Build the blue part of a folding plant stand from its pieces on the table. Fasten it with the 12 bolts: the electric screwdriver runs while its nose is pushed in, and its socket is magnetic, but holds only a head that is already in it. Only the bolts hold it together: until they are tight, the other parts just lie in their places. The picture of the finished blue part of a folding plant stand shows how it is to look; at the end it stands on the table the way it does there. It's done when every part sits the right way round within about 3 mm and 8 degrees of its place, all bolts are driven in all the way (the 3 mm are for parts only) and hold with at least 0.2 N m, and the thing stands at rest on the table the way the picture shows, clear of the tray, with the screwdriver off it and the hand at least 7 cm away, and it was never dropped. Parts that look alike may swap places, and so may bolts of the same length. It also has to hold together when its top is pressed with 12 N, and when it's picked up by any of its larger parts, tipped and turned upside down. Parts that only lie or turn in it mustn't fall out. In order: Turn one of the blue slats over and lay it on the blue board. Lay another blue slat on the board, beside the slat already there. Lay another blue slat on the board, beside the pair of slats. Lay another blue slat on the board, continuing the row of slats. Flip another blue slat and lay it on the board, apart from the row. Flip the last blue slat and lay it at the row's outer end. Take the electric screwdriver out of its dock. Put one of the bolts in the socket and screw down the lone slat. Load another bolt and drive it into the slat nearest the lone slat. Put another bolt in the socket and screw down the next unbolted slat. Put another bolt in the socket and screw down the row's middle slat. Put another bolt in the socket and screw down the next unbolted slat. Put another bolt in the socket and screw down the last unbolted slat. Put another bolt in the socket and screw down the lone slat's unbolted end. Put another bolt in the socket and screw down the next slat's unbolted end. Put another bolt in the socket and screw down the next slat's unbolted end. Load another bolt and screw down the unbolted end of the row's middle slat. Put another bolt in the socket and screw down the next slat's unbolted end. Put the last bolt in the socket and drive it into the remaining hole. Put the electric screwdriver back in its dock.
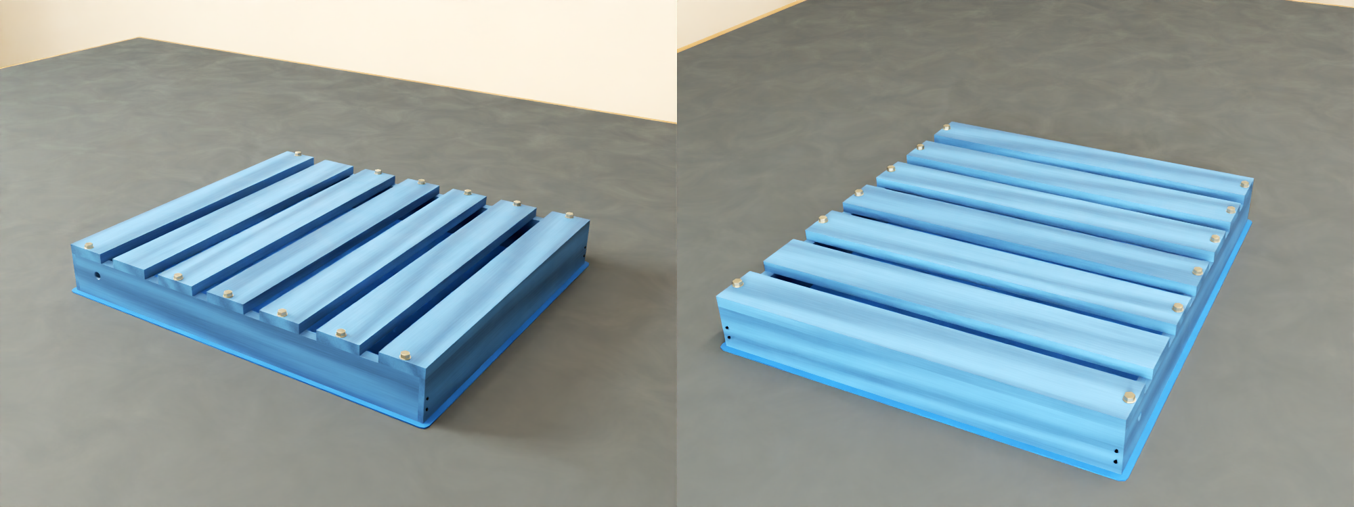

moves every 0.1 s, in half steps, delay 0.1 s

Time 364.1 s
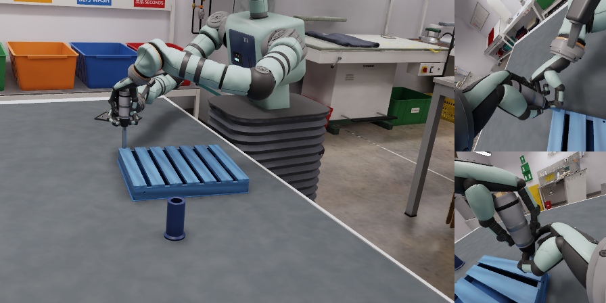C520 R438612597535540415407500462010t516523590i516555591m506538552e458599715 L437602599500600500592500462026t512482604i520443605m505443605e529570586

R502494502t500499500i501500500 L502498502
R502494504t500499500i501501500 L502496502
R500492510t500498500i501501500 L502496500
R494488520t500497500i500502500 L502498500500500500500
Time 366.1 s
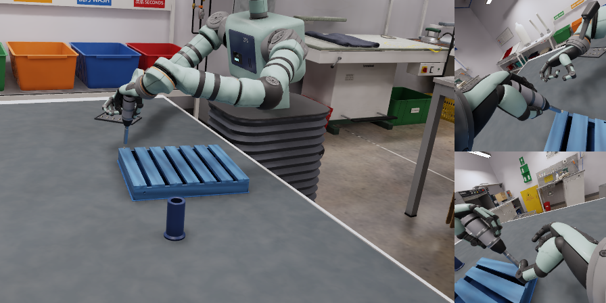C520 R434607606535540415407500462029t513511590i513568592m505537562e452601724 L441596586486592536591526467026t510482604i521445605m506443605e535575585

L502478496
L502486500
Li497514495
Lt504474492
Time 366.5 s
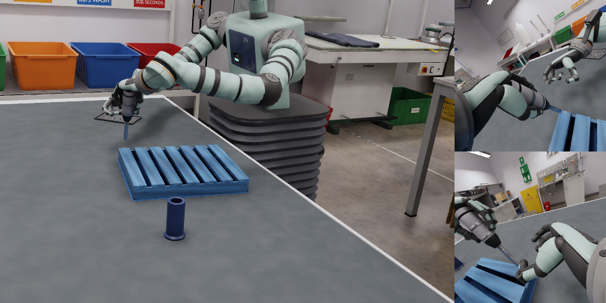C520 R434607606535540415407500462029t513511590i513568592m505537562e452601724 L441594585486592536591526467026t512482604i520444605m506443605e535573585

hold
hold
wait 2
R502496504500498500500 Lt505474492
R502496510500496502500
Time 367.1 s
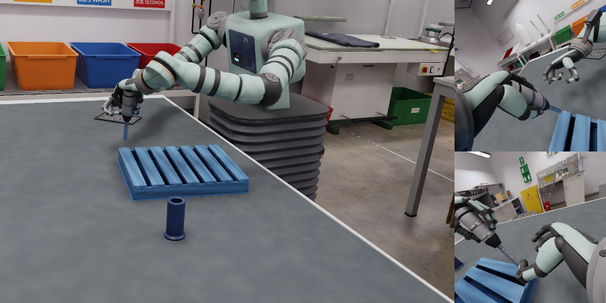C520 R434608606535540415408500462029t513511590i513568592m505537562e452601725 L441594585486592536591526467026t512482604i520444605m506443605e535573585

R502494516502490504500t500504500i500496500
R502494524504482508500t501510500i501490500
R502494530506476512500t501512500i501488500
R504494538508472514500i501488500
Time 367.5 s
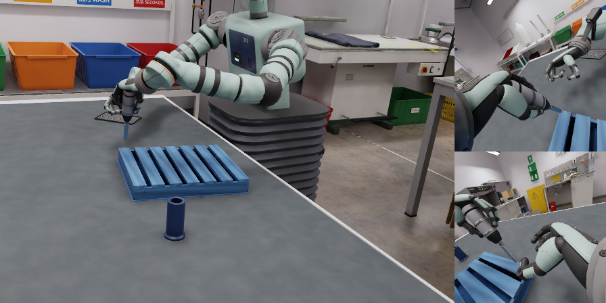C520 R435607611542545421413496451017t514519591i514559592m505537562e445597730 L441594585486592536591526467026t513482604i520444605m506444605e535574585

R504492542510468516500t501505500i501494500
R504492544510466516500t501503500i501494500
R504492544510466514500t501505500i501496500
R502494544510466514500t500499500i500498499
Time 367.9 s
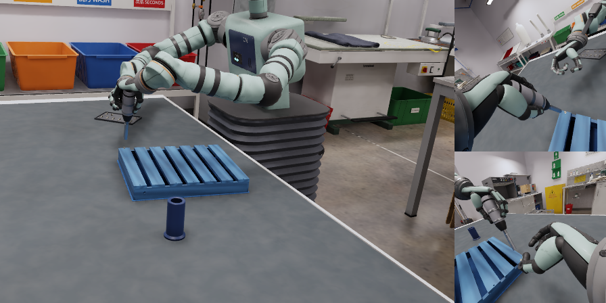C520 R435607620553556436428490431006t515525591i515551592m506537562e433582737 L441594585486592536591526467026t513482604i520444605m506444605e535574585

R502492544510468516500t500501498i501493497m500500499
R506490544510468516500t501506496i502489495m500500497
R510490544510466516500t501512494i503487493
R510492544510464516500t501511495m500500497
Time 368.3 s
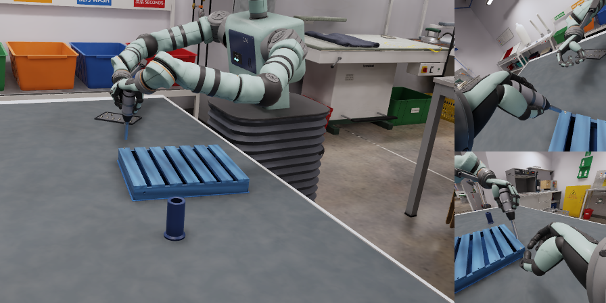C520 R436607630559567454448488415000t515531587i517541587m506537560e430576742 L441594585486592536591526467026t513482604i520444605m506444605e535574585

R506494542510466516500t499499502i498508504m500500502
R504494542510466516500m500500502
R502496544508466516500t500497503 Lt503474492
R494500544504466516500t500498502m500500502
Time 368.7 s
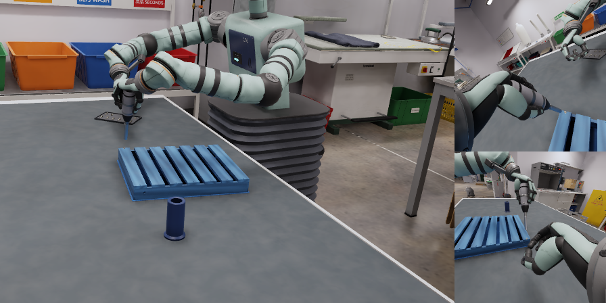C520 R436607639559577474472489404000t515530589i515548591m506537561e429576744 L441594585486592536591526467026t513482604i520444605m506444605e535573585

R484506548502468516500
R474512550500468516500
R468514552498468518500
R466516552496468518500
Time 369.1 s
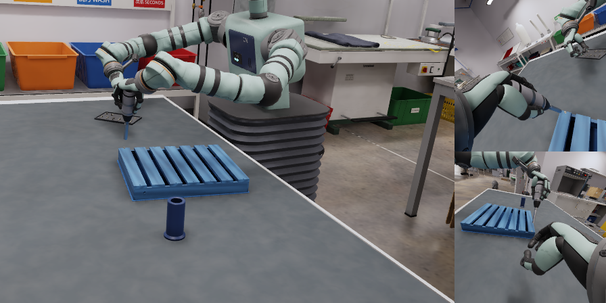C520 R430610650553584488498487401001t515529590i515549591m506537563e429577747 L441594585486592536591526467026t513482604i520444605m506444605e535574585

R464516552496468518500
R464516552496468518500
R464516550494468518500
R464518552494468518500
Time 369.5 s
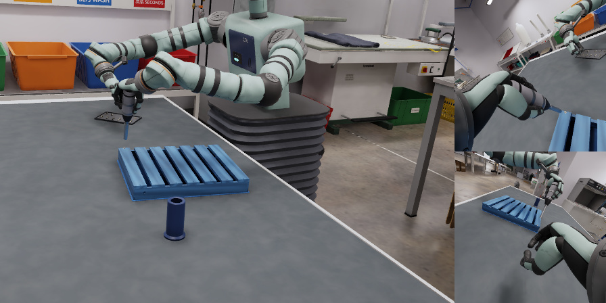C520 R421614661542590495524484404001t515529590i515549591m506537563e429578748 L441594585486592536591526467026t513482604i520444605m506444605e535574585

R466518552496468518500
R466516552496468518500
R466516552496470518500
R466516552496470518500
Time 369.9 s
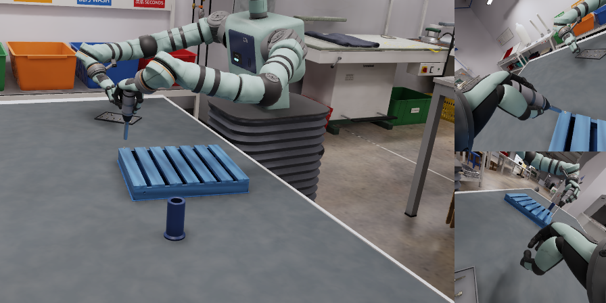C520 R412619672530595500549485414001t515529590i515549591m506537563e429578749 L441594585486592536591526467026t513482604i520444605m506444605e535574585

R466516554496468518500
R464516554496468520500
R464518554496470520500
R464518554496470518500
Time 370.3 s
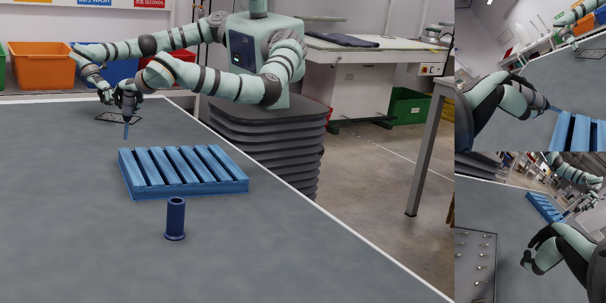C520 R403624683516599502569490429001t515529590i515549591m506537563e429578749 L441594585486592536591526467026t513482604i520444605m506444605e535574585

R466516552496470518500
R470514548496472516500e498488492
R476512542498476514500
R484506530500484510500
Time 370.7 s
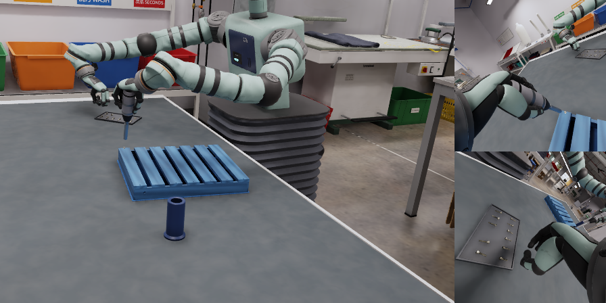C520 R395628693504600500584497446001t515529590i515549591m506537563e429576750 L441594585486592536591526467026t513482604i520444605m506444605e535573585

R492504518500490506500
Lm499513494
R502496504500500502500
Lt504474492
